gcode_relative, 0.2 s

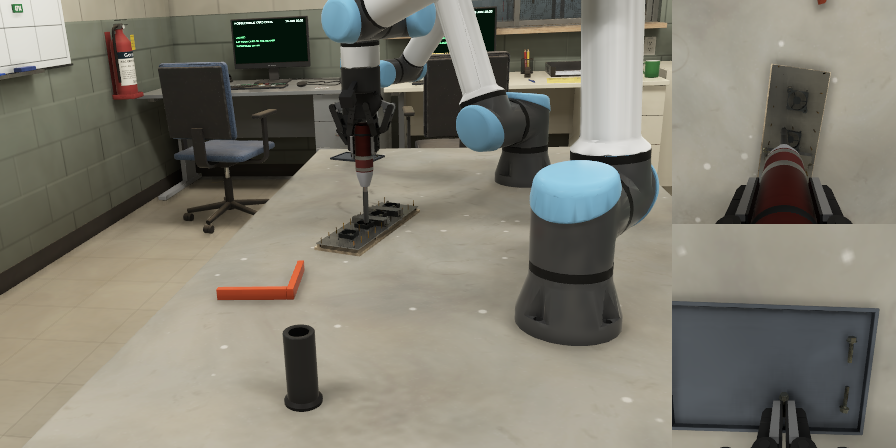R 552 -675 31, 0 2 -100, -94 35 0, 2. L 413 53 203, 0 -1 -100, 98 -17 0, 36. Camera 209 1367 463, 19 -93 -31, -98 -18 -5

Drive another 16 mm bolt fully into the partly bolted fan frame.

T1 G91 G1 X-2.2 Y-0.7 Z18.5 A0.0 B0.0 C0.0 S1.1
T2 G91 G1 X-0.1 Y-0.9 Z-1.6 A0.0 B0.0 C0.0 S26.7
